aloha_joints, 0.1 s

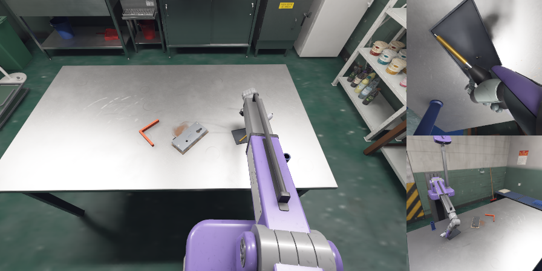R joints 4 73 255 -30 -97 -31, 632 -154 48, -77 -56 -29, 35 0 -94, 0, tips 36 66 101, 19 31 74, 5 29 74, -9 26 69, -20 27 69. Torso joints 685. Base. Head 1 55. Camera 29 172 894, 57 1 -82, 2 -100 0
[0.074, 1.279, 0.255, -0.516, -1.690, -0.540, 0.00, 0.036, 0.066, 0.101, 0.019, 0.031, 0.074, 0.005, 0.029, 0.074, -0.009, 0.026, 0.069, -0.020, 0.027, 0.069, 0.685, 0.000, 0.000, 0.000, 0.017, 0.960]

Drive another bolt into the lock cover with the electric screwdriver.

[0.075, 1.281, 0.253, -0.513, -1.686, -0.540, 0.00, 0.034, 0.070, 0.099, 0.020, 0.030, 0.064, 0.005, 0.029, 0.074, -0.009, 0.028, 0.052, -0.018, 0.027, 0.051, 0.685, 0.000, 0.000, 0.000, 0.016, 0.960]
